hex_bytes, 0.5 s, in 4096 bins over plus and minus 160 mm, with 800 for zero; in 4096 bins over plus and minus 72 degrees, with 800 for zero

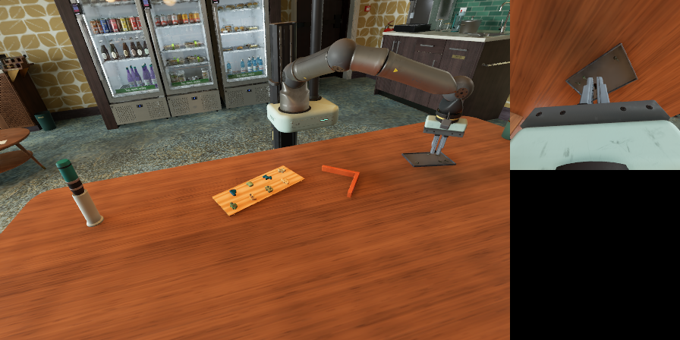R 619 467 810, 5 100 8, -85 0 52, 6. Base. Camera 522, -4 53 85, 100 8 0

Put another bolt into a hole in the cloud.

B27C387217ED6A3D00F7E800800800
